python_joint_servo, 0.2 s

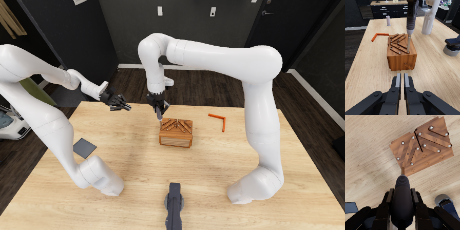R joints 35 34 -39 64 20 87 -100, 359 100 1079, 0 2 -100, -50 -86 -1, 29. L joints -42 39 -19 97 -36 88 139, 426 301 1019, -15 -87 -47, -98 18 0, 5. Camera -84 4 1581, 64 4 -77, 6 -100 0
right.servo_j([0.610, 0.595, -0.680, 1.122, 0.353, 1.519, -1.737])
right.gripper.move(0.029)
left.servo_j([-0.737, 0.674, -0.326, 1.690, -0.635, 1.540, 2.426])
left.gripper.move(0.005)

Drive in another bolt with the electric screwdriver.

right.servo_j([0.612, 0.603, -0.678, 1.128, 0.354, 1.511, -1.739])
right.gripper.move(0.019)
left.servo_j([-0.736, 0.673, -0.326, 1.690, -0.634, 1.540, 2.425])
left.gripper.move(0.007)
